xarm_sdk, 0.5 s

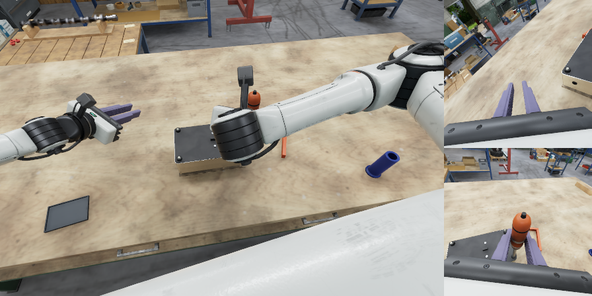R 474 -196 981, 67 -41 -62, -53 -85 0, 32. L 670 127 905, 70 -50 -51, -70 -64 -32, 22. Base. Head -16 55. Camera 139 -20 1359, 56 -16 -82, -28 -96 0
right.set_servo_cartesian([473.9, -195.7, 981.0, -179.7, -51.5, -32.0])
right.set_gripper_position(210)
left.set_servo_cartesian([669.7, 126.6, 905.2, -148.0, -52.8, -73.9])
left.set_gripper_position(147)
base.move(0.0, 0.0, 0.0)
head.move(-16.1, 54.6)

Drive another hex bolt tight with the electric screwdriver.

right.set_servo_cartesian([470.9, -200.1, 980.3, -179.9, -51.6, -51.8])
right.set_gripper_position(0)
left.set_servo_cartesian([670.0, 126.8, 905.3, -148.0, -52.8, -73.9])
head.move(-16.0, 54.6)
